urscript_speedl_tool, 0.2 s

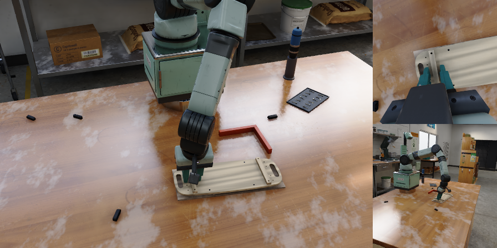R 17 749 772, -4 97 26, 99 0 16, 26. Camera 1541, 0 59 81, 100 0 0

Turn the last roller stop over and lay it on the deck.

speedl(in_tool([0.004, 0.000, -0.014, 0.00, 0.00, 0.00]), a=5)
rq_move(183)
